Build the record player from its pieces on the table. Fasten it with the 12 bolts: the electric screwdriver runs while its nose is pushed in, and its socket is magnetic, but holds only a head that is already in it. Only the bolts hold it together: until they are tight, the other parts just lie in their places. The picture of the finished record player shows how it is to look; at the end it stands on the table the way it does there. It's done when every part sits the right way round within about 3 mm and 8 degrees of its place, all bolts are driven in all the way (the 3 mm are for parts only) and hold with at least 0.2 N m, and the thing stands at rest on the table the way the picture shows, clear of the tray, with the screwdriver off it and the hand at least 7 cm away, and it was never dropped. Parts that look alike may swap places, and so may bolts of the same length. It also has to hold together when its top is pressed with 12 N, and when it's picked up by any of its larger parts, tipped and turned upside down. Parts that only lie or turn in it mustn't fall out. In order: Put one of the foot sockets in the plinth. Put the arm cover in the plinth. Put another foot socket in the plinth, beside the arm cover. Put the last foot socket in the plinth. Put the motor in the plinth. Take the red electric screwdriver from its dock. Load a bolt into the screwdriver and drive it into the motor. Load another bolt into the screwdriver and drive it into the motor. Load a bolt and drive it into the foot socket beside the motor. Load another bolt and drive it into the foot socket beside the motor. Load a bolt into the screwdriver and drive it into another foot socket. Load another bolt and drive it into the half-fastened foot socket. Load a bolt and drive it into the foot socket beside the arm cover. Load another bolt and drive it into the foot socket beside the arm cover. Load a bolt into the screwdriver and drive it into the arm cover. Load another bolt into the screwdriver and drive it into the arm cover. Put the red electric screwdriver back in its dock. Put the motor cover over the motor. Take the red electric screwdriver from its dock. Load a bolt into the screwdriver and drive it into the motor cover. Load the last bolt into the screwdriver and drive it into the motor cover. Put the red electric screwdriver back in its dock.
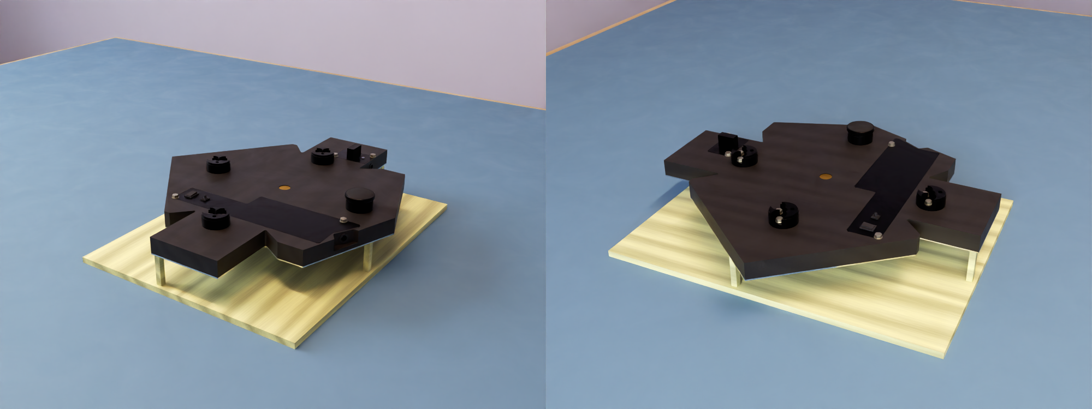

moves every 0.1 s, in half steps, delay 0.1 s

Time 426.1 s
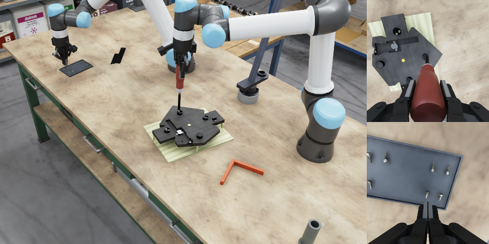C540 R356755671498600501448500414000 L506698568497600500466499594036

R502514500 L500502500
R502510500 L500504500
R504506497
R505502495 L502500500
R509500492
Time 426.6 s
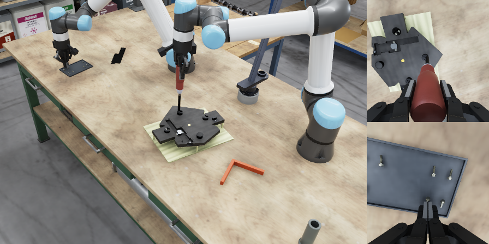C540 R357758670498600501448500414000 L506699568497600500466499594036

R513500493
R511496496
R505490497500502500514
R502482502500508500507
R497476507500516500500
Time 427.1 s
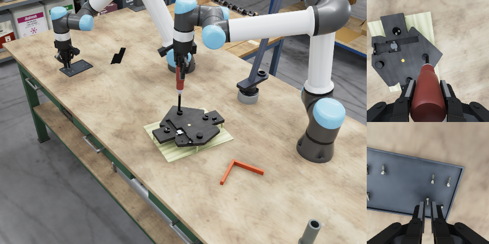C540 R360756669498600501447500415015 L506699568497600500466499594036

R496478509500520500496
R496486509500518500500
R497494507500512500500
hold
hold
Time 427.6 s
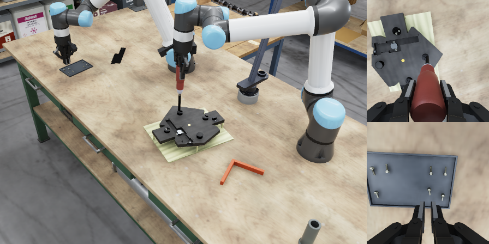C540 R359752671498600502436500423009 L506699568497600500466499594036

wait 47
R500502500500498500500
R502504498500494500500 L498500500
R501510496500490500500
R501516494500484500500 L500502500
R501518494500484500500 L502502500
